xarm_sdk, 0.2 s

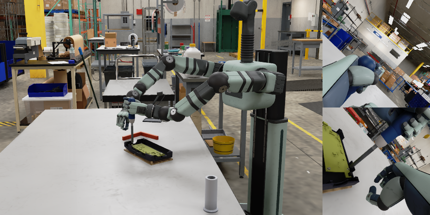R 685 -105 85, 23 23 -95, 67 67 32, 4, tips 14 27 90, 15 51 91, 6 36 63, -9 33 55. L 688 -76 233, 33 -93 15, -93 -35 -11, 0, tips 31 -55 85, 16 -29 64, 5 -27 62, -7 -24 57. Base. Camera 1300 1561 589, -43 -88 -22, -90 44 -1
right.set_servo_cartesian([685.1, -105.1, 85.4, 161.1, -0.2, 134.9])
right.set_gripper_position(41)
right.move_thumb(14.4, 27.2, 90.3)
right.move_index(15.1, 51.2, 91.2)
right.move_middle(5.7, 36.2, 62.6)
right.move_ring(-8.6, 33.5, 55.1)
left.set_servo_cartesian([688.3, -76.3, 233.0, -37.2, -79.4, 147.4])
left.set_gripper_position(0)
left.move_thumb(30.7, -54.8, 85.2)
left.move_index(16.5, -29.0, 63.5)
left.move_middle(4.6, -27.0, 61.7)
left.move_ring(-7.3, -23.6, 57.5)
base.move(0.0, 0.0, 0.0)

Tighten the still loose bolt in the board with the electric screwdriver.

right.set_gripper_position(39)
right.move_thumb(14.5, 27.0, 90.3)
right.move_index(15.2, 50.3, 91.2)
right.move_middle(5.7, 36.2, 62.2)
right.move_ring(-8.7, 34.0, 54.3)
left.set_servo_cartesian([689.4, -77.2, 227.8, -40.8, -79.7, 150.9])
left.move_thumb(27.7, -63.8, 80.2)
left.move_index(17.9, -36.1, 41.6)
left.move_middle(4.6, -37.0, 45.7)
left.move_ring(-9.1, -37.7, 44.0)
base.move(0.0, 0.1, 0.0)
